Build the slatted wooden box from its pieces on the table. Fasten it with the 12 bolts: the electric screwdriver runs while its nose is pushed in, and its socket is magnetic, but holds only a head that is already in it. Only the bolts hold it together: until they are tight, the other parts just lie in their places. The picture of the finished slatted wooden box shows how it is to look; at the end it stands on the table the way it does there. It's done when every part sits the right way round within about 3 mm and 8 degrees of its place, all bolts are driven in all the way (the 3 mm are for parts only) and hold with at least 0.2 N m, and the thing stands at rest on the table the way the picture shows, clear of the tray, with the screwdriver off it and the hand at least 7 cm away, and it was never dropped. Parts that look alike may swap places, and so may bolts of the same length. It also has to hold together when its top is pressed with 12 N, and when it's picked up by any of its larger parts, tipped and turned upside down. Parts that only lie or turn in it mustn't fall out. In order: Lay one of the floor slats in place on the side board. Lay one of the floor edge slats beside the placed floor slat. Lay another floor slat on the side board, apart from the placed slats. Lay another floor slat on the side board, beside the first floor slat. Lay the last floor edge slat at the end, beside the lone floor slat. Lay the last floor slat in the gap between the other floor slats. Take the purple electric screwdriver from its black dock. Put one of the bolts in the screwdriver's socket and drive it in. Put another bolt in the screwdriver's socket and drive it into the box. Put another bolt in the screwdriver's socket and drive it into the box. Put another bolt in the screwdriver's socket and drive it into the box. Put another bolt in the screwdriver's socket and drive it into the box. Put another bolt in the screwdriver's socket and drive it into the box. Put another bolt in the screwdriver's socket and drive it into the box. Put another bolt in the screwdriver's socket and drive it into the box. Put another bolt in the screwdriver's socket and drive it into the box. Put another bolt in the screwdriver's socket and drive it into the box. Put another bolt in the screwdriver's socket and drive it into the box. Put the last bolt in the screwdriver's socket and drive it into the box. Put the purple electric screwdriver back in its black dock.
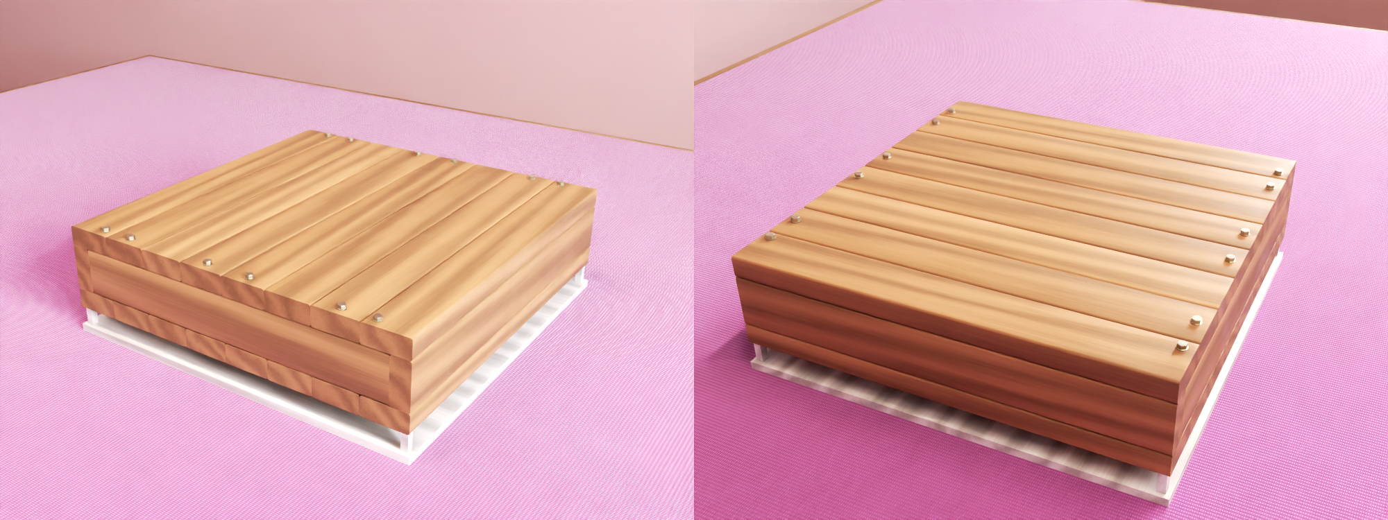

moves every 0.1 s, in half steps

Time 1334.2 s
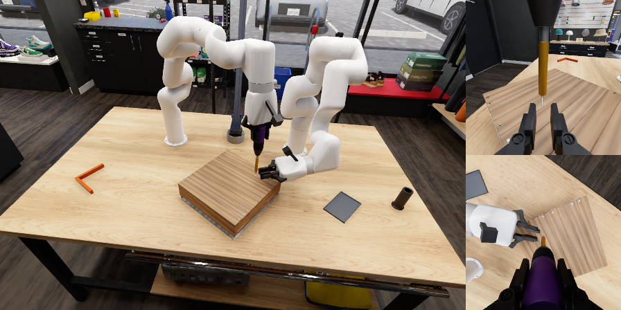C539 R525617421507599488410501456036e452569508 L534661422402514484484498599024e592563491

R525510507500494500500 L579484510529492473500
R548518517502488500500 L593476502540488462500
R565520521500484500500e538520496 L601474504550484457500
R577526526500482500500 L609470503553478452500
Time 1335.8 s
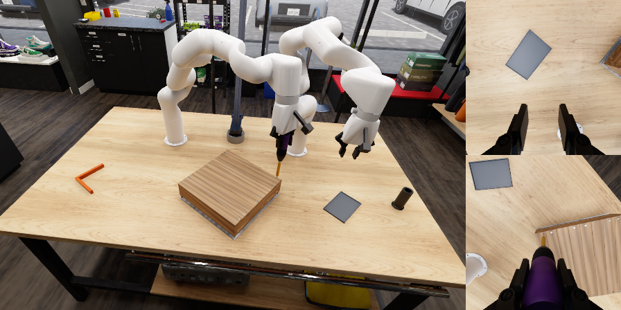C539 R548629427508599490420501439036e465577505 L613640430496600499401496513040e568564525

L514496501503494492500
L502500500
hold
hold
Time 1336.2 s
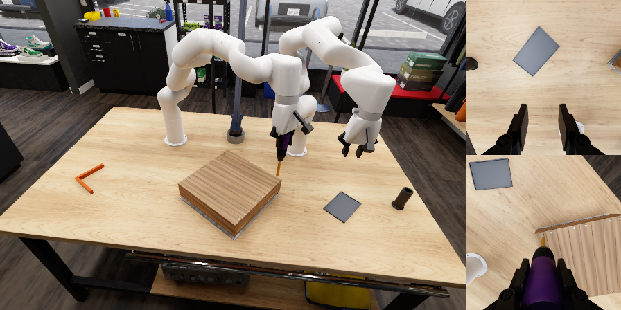C539 R548629427508599490420501439036e465577505 L615640430500600501401500511040e568564525

hold
hold
hold
hold
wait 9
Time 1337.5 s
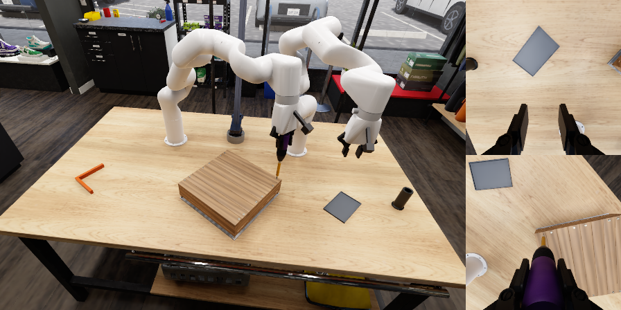C539 R548629427508599490420501439036e465577505 L615640430500600501401500511040e568564525

hold
hold
hold
hold
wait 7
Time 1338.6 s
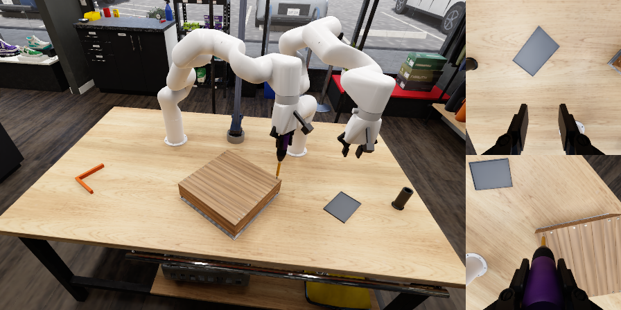C539 R548629427508599490420501439036e465577505 L615640430500600501401500511040e568564525

R500498500
R500500498
R502502498
R502506498
R500508500
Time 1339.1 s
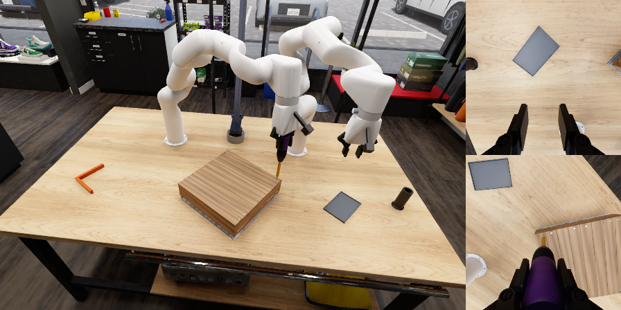C539 R549630427508599490420501439036e465578504 L615640430500600501401500511040e568564525

R500510500
R500508500
R500504500
R498504500
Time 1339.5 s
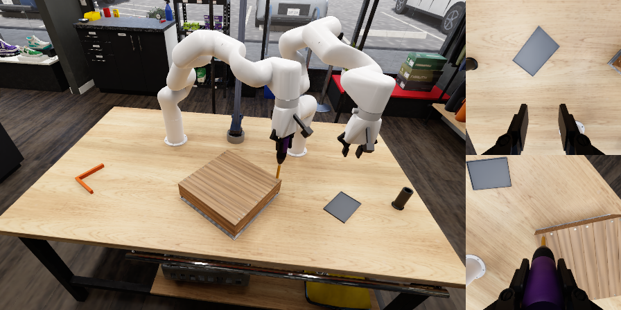C539 R549632427508599490420501439036e465577505 L615640430500600501401500511040e568564525

R500502500
R500502500
R500506500
R500510500
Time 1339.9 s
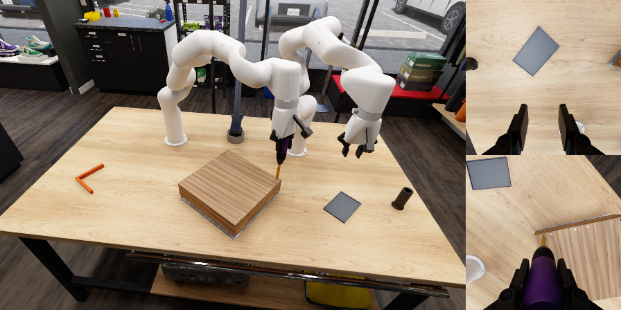C539 R549632427509599490420501439036e465577505 L615640430500600501401500511040e568564525

R500514500
R500514500
hold
R500502500
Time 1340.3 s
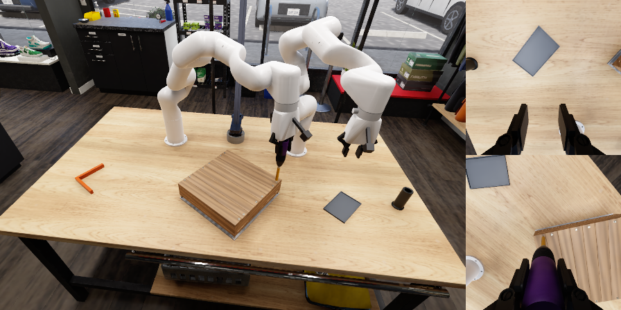C539 R548635427508599491420501440036e465577505 L615640430500600501401500511040e568564525

hold
hold
hold
hold
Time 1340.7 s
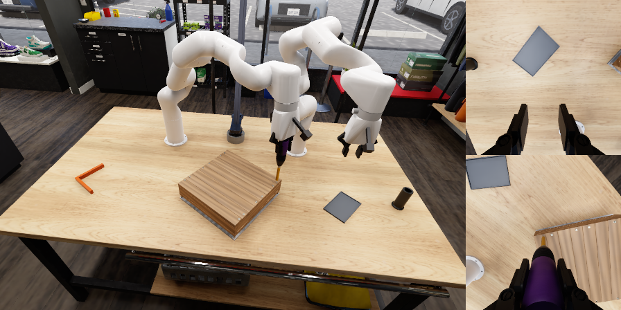C539 R549635427509599490420501439036e465577505 L615640430500600501401500511040e568564525

hold
hold
R500502500
R498508500
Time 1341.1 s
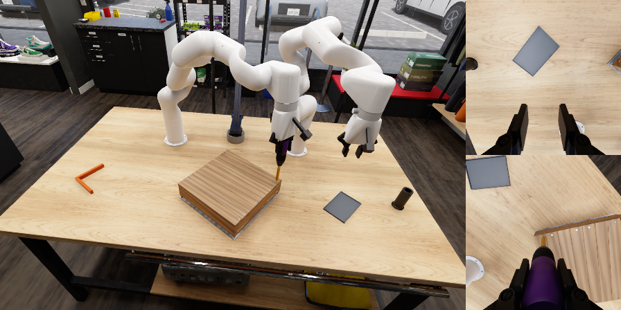C539 R549635427509599490420501439036e465577505 L615640430500600501401500511040e568564525

R498514502
R498514502
R500514504
R498520504
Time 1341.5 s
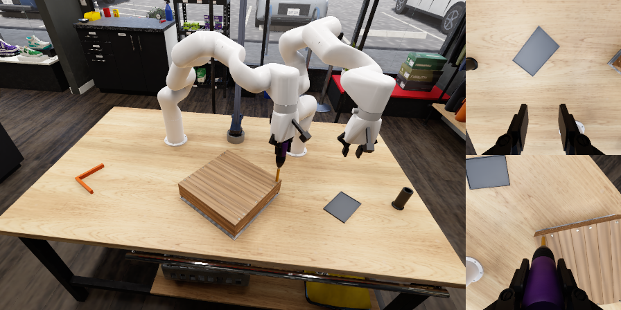C539 R548637427509599490420501440036e464577505 L615640430500600501401500511040e568564525

R498522504
hold
hold
hold
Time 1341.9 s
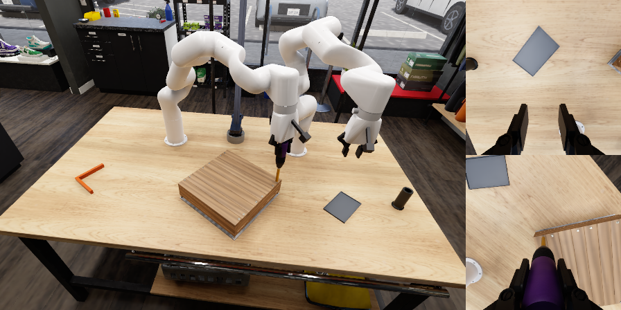C539 R548637427509599490420501440036e464576506 L615640430500600501401500511040e568564525

R498518500
hold
hold
hold
